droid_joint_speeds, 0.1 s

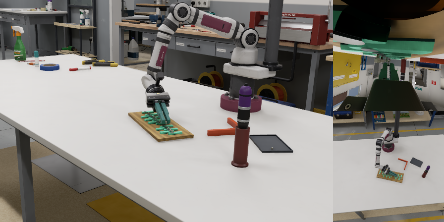R joints 24 65 98 63 82 -6, 460 43 803, 42 84 -35, -90 44 0, 6. Camera 1346 1030 1213, -64 -71 -27, -75 66 2

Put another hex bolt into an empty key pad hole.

[0.00, 0.05, -0.05, 0.01, -0.01, 0.00, 0.95]
